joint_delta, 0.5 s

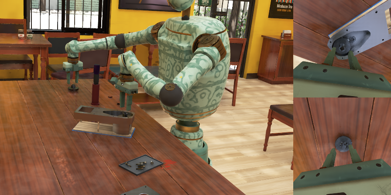R joints 56 65 -51 61 102 -98 -80, 471 -597 820, -2 -6 -100, -98 -20 3, 41. L joints 64 27 -66 117 118 -139 -34, 398 93 886, -1 0 -100, 25 -97 0, 40. Torso joints 295. Base. Camera 1018 1610 1423, -41 -87 -29, -91 41 8

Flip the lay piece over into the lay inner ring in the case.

R464494522462512549334500 L500500500500500500501500
